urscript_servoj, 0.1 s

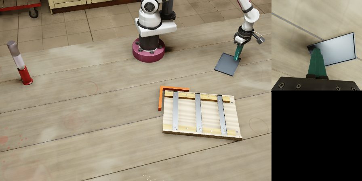R joints -66 50 91 -12 46 -149, 184 412 782, 0 1 -100, 38 -92 0, 0. Camera 1045 -352 1668, -65 18 -74, 26 97 0
servoj([-1.1487, 0.8649, 1.5862, -0.2037, 0.7988, -2.5932])
rq_move(255)

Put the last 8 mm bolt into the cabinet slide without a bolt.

servoj([-1.1384, 0.8573, 1.6079, -0.2009, 0.7848, -2.5988])
